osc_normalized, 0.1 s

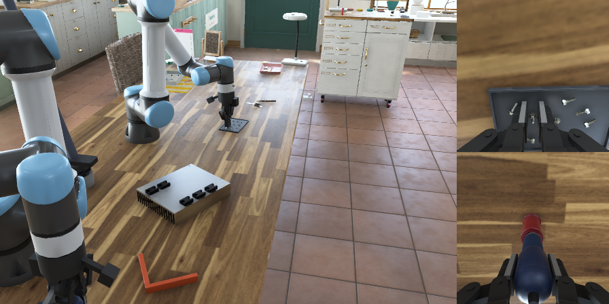R 414 -665 192, -1 -1 -100, 0 -100 1, 34. L 402 608 29, 5 0 -100, 18 98 0, 11. Camera 802 -1122 781, -20 87 -46, 97 22 0

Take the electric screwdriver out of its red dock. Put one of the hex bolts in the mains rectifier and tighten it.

[0.002, 0.003, 0.080, 0.000, 0.000, 0.000, 0.43, 0.000, 0.000, 0.003, 0.000, 0.000, 0.000, 0.75]
